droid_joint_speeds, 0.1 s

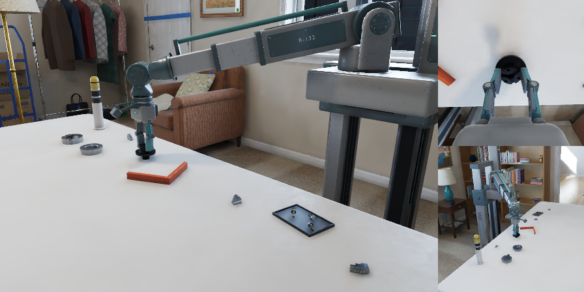R joints 47 78 111 111 0 -78 -47, 505 -487 48, 0 0 -100, 0 -100 0, 37. Torso joints 688. Base. Camera 1106 475 405, -66 -68 -31, -72 70 0

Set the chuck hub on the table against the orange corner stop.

[-0.11, 0.06, -0.022, -0.022, 0.00, -0.07, -0.23, 0.71, 0.000, 0.000, 0.000, 0.00]
